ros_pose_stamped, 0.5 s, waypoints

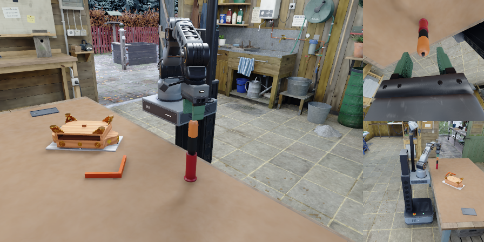R 384 473 264, 0 -1 -100, -35 -94 1, 56. Base. Camera 949 977 549, -66 -65 -39, -71 70 3
pose: {position: {x: 0.3842, y: 0.4726, z: 0.2642}, orientation: {x: 0.984, y: -0.176, z: 0.000, w: 0.003}}
gripper: {position: 0.0560}
base: {forward: 0.0000, left: 0.0000, turn_left: 0.000}

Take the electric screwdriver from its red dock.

pose: {position: {x: 0.3813, y: 0.4750, z: 0.2294}, orientation: {x: 0.983, y: -0.182, z: -0.003, w: 0.001}}
gripper: {position: 0.0451}
base: {forward: 0.0004, left: 0.0000, turn_left: 0.001}
